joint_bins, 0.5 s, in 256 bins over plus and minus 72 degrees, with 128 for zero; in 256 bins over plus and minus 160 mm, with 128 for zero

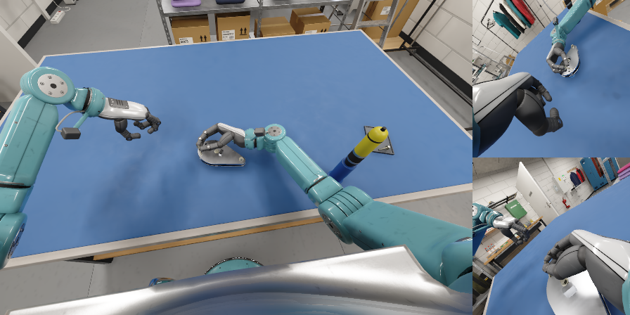R joints 35 6 -26 62 102 -57 -9, 507 46 817, -41 90 -16, 91 42 0, 2, tips 15 40 123, 21 58 125, 4 56 125. L joints 48 33 -26 91 71 -86 -41, 536 203 863, 0 0 -100, -35 93 0, 9, tips 17 -30 107, 18 -64 108, 7 -44 74. Torso joints 257. Base. Head -8 58. Camera 157 -10 1296, 52 -7 -85, -14 -99 0

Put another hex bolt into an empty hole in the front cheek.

128 128 128 128 128 128 128 48 128 119 129 128 133 129 128 133 128 128 128 128 128 128 128 128 24 128 128 128 128 128 128 128 128 128 128 128 128 128 128 128
